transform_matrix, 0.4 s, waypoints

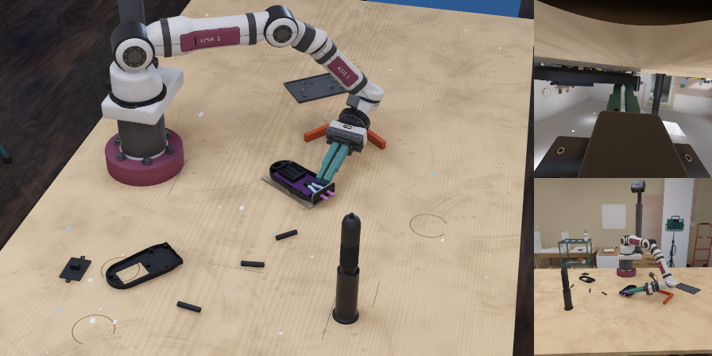R 403 0 39, -19 -94 -28, 98 -20 0, 6. Camera 686 -1460 1160, -21 77 -60, 96 26 -1
matrix: 0.055 0.980 -0.192 0.403 0.274 -0.200 -0.941 0.000 -0.960 -0.001 -0.280 0.039; gripper: 0.006

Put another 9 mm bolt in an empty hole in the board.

matrix: 0.055 0.980 -0.192 0.403 0.274 -0.200 -0.941 0.001 -0.960 -0.001 -0.279 0.037; gripper: 0.000
